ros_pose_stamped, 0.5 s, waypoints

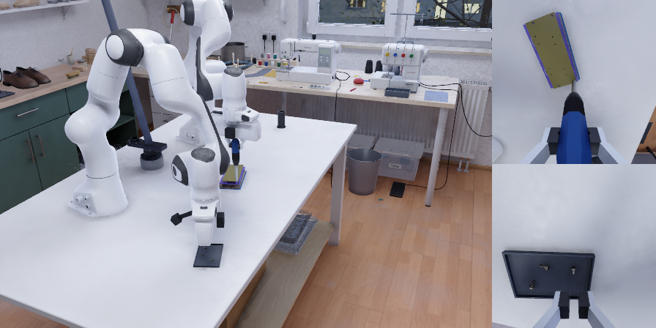R 540 -452 806, -1 0 -100, -41 91 1, 9. L 440 -49 945, -1 0 -100, 100 0 -1, 28. Camera 1158 -1452 1587, -40 82 -42, 90 42 -2
right_pose: {position: {x: 0.5397, y: -0.4518, z: 0.8063}, orientation: {x: 0.210, y: -0.978, z: -0.002, w: 0.006}}
right_gripper: {position: 0.0089}
left_pose: {position: {x: 0.4395, y: -0.0492, z: 0.9449}, orientation: {x: -0.707, y: -0.707, z: 0.003, w: 0.004}}
left_gripper: {position: 0.0281}

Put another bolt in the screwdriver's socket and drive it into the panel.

right_pose: {position: {x: 0.5398, y: -0.4517, z: 0.8064}, orientation: {x: 0.210, y: -0.978, z: -0.002, w: 0.006}}
right_gripper: {position: 0.0095}
left_pose: {position: {x: 0.4394, y: -0.0490, z: 0.9413}, orientation: {x: -0.708, y: -0.706, z: 0.003, w: 0.002}}
left_gripper: {position: 0.0000}
